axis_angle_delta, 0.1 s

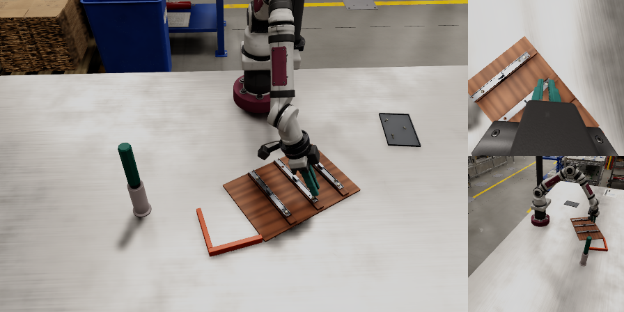R 453 107 816, 10 40 -91, 96 -27 -1, 10. Camera 1082 -116 1591, -70 2 -72, 3 100 0

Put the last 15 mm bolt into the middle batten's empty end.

position: -1.5 3.7 1.8; rotation: -0.43 0.83 0.36 3.6; gripper: 3.2
